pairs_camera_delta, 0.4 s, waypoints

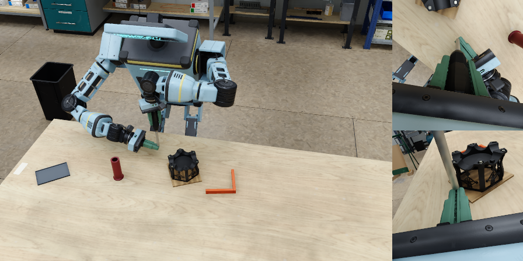R -187 77 1892, 95 31 -6, -25 62 -74, 1. L -182 -41 1792, 4 77 64, -93 26 -26, 28. Base. Camera 2098, -3 -77 -64

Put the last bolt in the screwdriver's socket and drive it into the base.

R: position x=+0 y=+0 z=+0 rotation rx=+0.2 ry=+0.1 rz=-0.1 grip=-1 | L: position x=+0 y=+1 z=-2 rotation rx=+1.7 ry=+41.3 rz=+34.2 grip=-28 | base forward=+0 left=+0 turn_left=+0.0
